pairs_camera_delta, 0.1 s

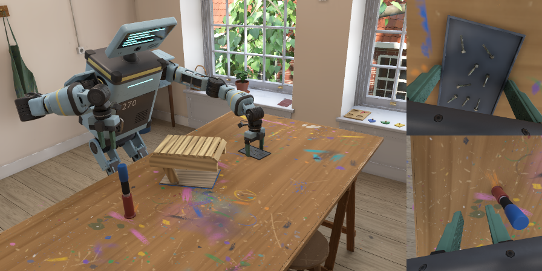R -375 39 1426, 6 91 40, 97 5 -25, 35. L 272 81 1904, 6 91 41, 74 -31 59, 98. Base. Camera 868, -6 -91 -40

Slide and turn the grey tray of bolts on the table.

R: position x=+0 y=+0 z=+0 | L: position x=+0 y=+0 z=-1 rotation rx=+0.0 ry=+0.1 rz=+0.0 grip=-2 | base forward=+0 left=+0 turn_left=+0.0
